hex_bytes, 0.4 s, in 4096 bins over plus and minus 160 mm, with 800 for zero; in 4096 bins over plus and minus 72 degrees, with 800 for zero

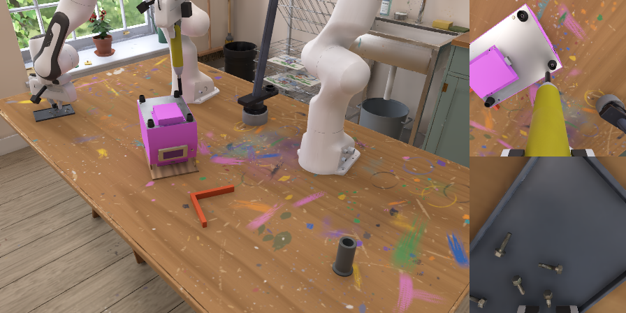R -729 713 1502, 0 100 0, -94 0 34, 12. L -177 332 1213, 2 100 -1, 21 0 98, 34. Camera 735, 0 54 84, 100 0 0

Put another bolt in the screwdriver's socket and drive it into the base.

807809851800800805DA57FE7F9849800800800FFF
